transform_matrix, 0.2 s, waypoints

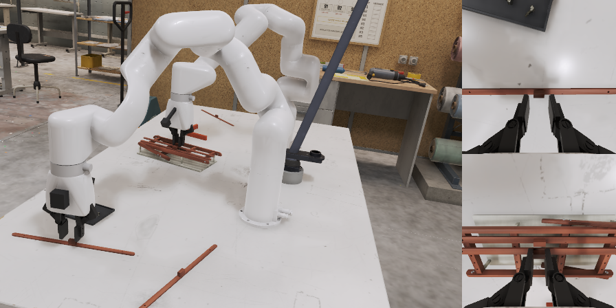R 424 -3 83, 0 1 -100, 97 -25 0, 17. L 475 642 47, 0 -1 -100, -100 -7 0, 30. Camera -16 1429 593, 15 -93 -35, -97 -20 10
right matrix: 0.246 0.969 -0.003 0.424 0.969 -0.246 0.007 -0.003 0.006 -0.004 -1.000 0.083; gripper: 0.017
left matrix: 0.069 -0.998 0.000 0.475 -0.998 -0.069 -0.008 0.642 0.008 0.001 -1.000 0.047; gripper: 0.030

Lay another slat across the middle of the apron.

right matrix: 0.246 0.969 0.002 0.424 0.969 -0.246 0.016 -0.004 0.016 -0.003 -1.000 0.079; gripper: 0.010
left matrix: 0.069 -0.998 0.000 0.475 -0.998 -0.069 -0.008 0.642 0.008 0.001 -1.000 0.038
